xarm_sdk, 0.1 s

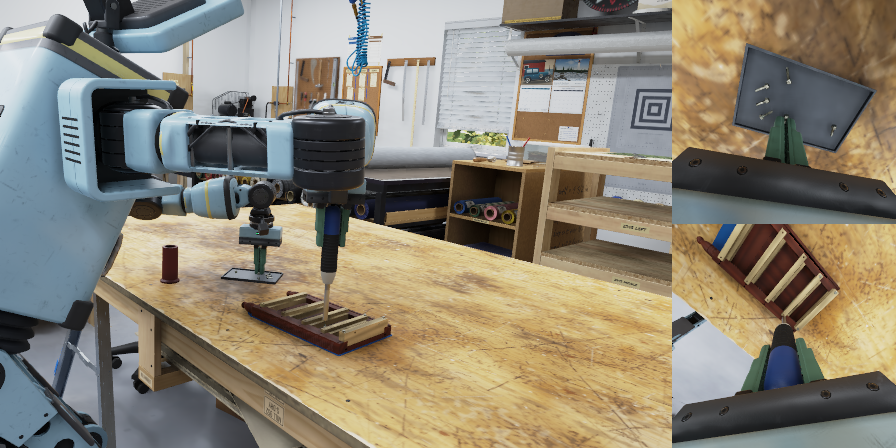R 402 -343 212, -1 0 -100, 87 -49 0, 32. L 567 117 15, 0 1 -100, -71 71 0, 2. Base. Camera -310 -1119 447, 67 72 -19, 74 -67 6
right.set_servo_cartesian([402.3, -342.8, 211.8, -179.8, 0.3, 60.6])
right.set_gripper_position(246)
left.set_servo_cartesian([566.9, 117.4, 15.1, 180.0, 0.4, -134.8])
left.set_gripper_position(17)
base.move(0.0, 0.0, 0.0)

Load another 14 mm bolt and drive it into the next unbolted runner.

right.set_servo_cartesian([403.0, -341.9, 207.2, -179.7, 0.3, 60.5])
right.set_gripper_position(0)
left.set_servo_cartesian([567.0, 117.7, 15.1, 180.0, 0.4, -134.8])
left.set_gripper_position(27)
base.move(0.0, 0.1, 0.0)
